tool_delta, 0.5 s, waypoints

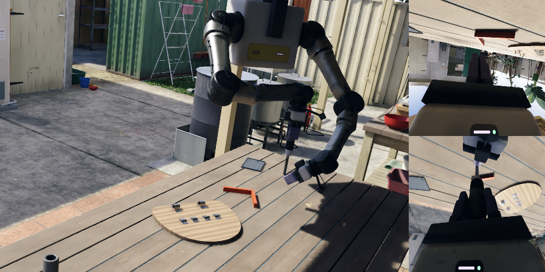R 421 500 1744, 1 100 0, 0 0 -100, 31. L 439 689 1735, -69 65 31, -41 0 -91, 2. Base. Camera 801, 4 30 95, 99 -13 0

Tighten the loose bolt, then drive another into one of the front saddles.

R500500495500500500469 L499500499500500500501 B500500500
